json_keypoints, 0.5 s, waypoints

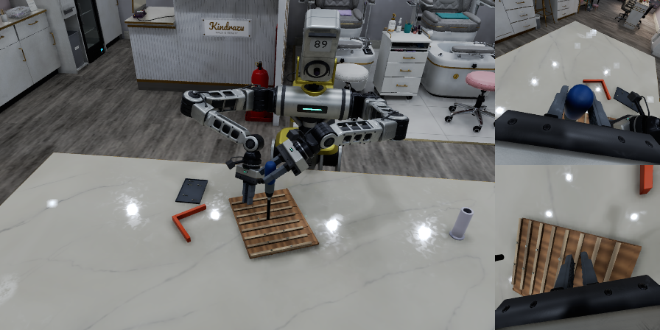R 455 -207 69, 41 -4 -91, -61 -75 -25, 14. L 576 -136 275, 35 -78 -53, -91 -41 0, 34. Base. Camera 1492 -57 940, -82 -12 -57, -15 99 0
{"right": {"points": [405.4, -202.1, 177.8, 465.5, -193.8, 72.8, 444.6, -219.6, 64.4]}, "left": {"points": [534.0, -42.5, 338.6, 550.8, -146.7, 275.5, 600.3, -124.6, 275.4]}, "base": [0.0, 0.0, 0.000]}

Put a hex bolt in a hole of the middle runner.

{"right": {"points": [372.6, -332.8, 169.7, 420.4, -285.7, 68.8, 392.0, -298.7, 55.0]}, "left": {"points": [533.8, -42.4, 339.6, 566.1, -139.7, 276.4, 584.6, -131.5, 276.3]}, "base": [-0.1, 0.0, 0.000]}
